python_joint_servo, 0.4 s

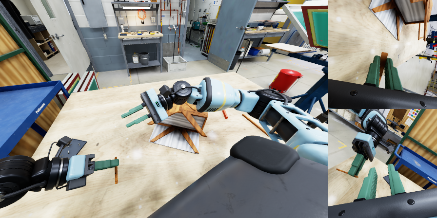R joints 95 55 -71 116 -37 35 -106, 453 -57 284, 0 99 -17, 76 11 64, 22. L joints 93 48 -75 126 -88 47 45, 399 32 170, -1 -79 -62, -40 -56 72, 11. Torso joints 398. Base. Head -30 42. Camera 190 -41 548, 64 -37 -67, -50 -87 0
right.servo_j([1.651, 0.955, -1.237, 2.019, -0.647, 0.611, -1.857])
right.gripper.move(0.022)
left.servo_j([1.616, 0.846, -1.312, 2.194, -1.542, 0.813, 0.782])
left.gripper.move(0.011)
torso.move(0.398)
base.move(0.000, 0.000, 0.000)
head.move(-0.519, 0.739)

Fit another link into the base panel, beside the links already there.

right.servo_j([1.511, 0.816, -1.175, 2.050, -0.650, 0.456, -2.005])
right.gripper.move(0.023)
left.servo_j([1.508, 0.895, -1.207, 2.133, -1.275, 0.685, 0.878])
left.gripper.move(0.009)
